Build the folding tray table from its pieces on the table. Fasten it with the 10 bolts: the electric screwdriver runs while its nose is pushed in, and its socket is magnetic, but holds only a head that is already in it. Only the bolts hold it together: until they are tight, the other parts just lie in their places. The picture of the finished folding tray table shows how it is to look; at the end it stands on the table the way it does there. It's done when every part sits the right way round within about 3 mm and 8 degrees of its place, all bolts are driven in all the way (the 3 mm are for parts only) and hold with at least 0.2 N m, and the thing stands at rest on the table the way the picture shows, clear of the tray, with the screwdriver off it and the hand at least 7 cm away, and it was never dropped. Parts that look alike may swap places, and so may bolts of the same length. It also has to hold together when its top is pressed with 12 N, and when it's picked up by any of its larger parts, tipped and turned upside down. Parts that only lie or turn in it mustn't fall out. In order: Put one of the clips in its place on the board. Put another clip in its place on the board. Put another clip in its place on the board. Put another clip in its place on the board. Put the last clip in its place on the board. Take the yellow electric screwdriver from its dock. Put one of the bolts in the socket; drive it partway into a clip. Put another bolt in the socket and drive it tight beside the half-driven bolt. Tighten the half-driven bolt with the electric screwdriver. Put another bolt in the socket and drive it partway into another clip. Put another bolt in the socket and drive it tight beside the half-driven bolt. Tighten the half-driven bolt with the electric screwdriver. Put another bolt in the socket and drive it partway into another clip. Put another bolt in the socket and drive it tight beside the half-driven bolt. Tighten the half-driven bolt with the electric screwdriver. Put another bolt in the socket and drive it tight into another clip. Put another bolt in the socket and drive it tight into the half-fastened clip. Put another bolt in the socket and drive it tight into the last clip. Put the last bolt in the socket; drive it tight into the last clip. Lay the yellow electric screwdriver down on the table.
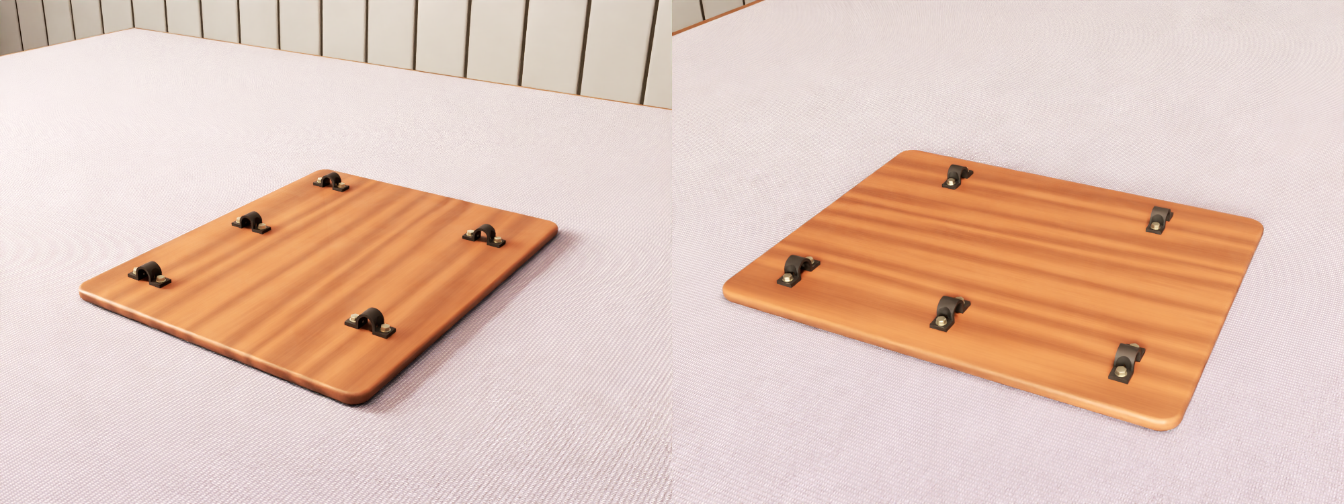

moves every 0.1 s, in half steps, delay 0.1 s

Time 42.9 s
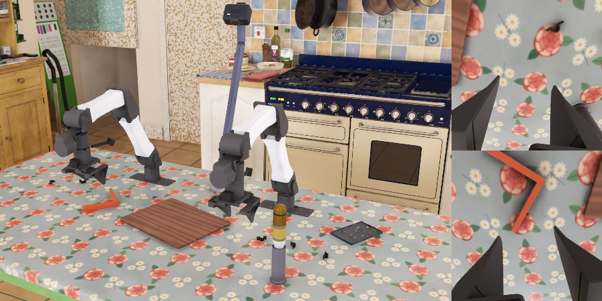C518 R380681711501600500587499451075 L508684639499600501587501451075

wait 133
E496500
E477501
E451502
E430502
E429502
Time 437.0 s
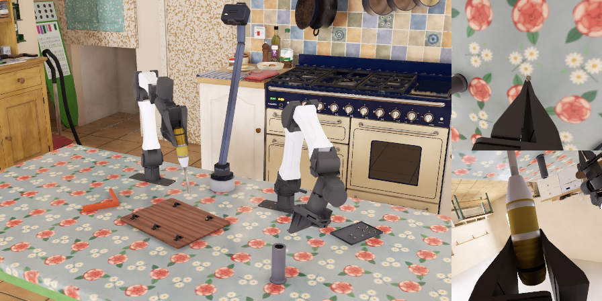C518 R464630684542524412591489540036 L543694635463593491558531575001

L381508521518506524500
L383506529520506523500
L388506538522506522500
L394504544523508521500
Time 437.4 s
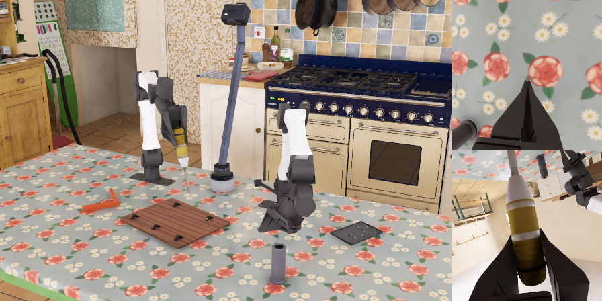C518 R464630684542524412591489540036 L520694639449586502556531576001

R503398501 L400504550527508519500
L400502554529508518500
R503398501469500485500 L405496563529508516500
L409492567532508512500
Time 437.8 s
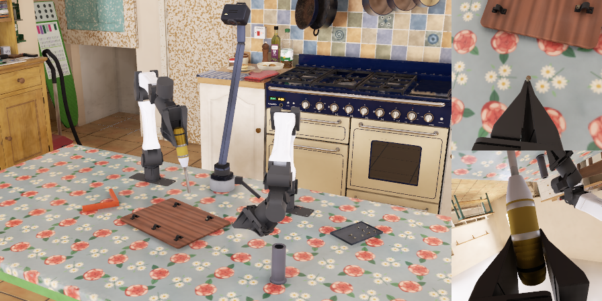C518 R464630684542524412591489540036 L500694648439577518557527578001

L415490573534510511500
L420490577534510508500
L423490583534510508500
L428490584534510504500
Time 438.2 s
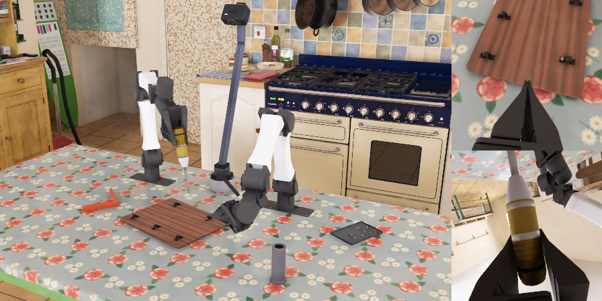C518 R464630684542524412591489540036 L481690663436566539561513578001

L439492578533510502500
L452490566526510501500
L467484544515506503500
L478482526506502503500
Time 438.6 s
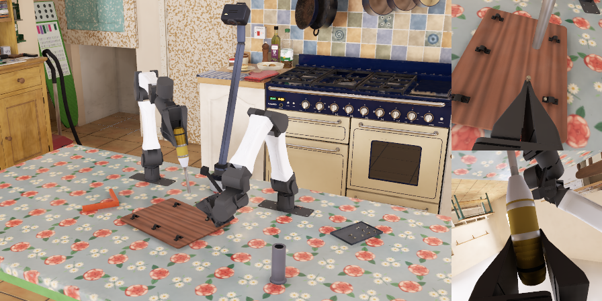C518 R464630684542524412591489540036 L471687676437557554566502575001

L485484518
L487484514
L490484510
L492486507
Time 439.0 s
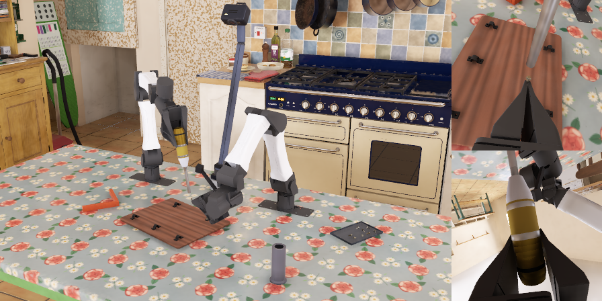C518 R464630684542524412591489540036 L467686679438555556566499575001

L494488506
hold
hold
hold
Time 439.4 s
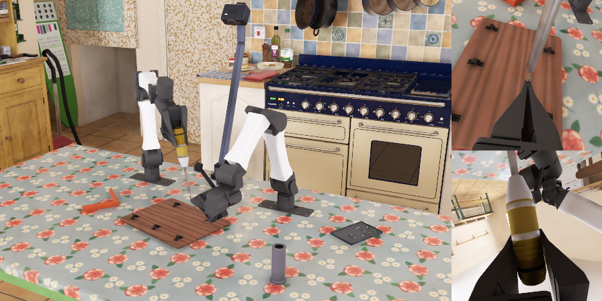C518 R464630684542524412591489540036 L467685679438555556566499575001

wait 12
L500492500
L501494497497500504500
L502496495
L504498491497500504500
L501492493501498506500
L496484497506498506500
L494480501509498508500
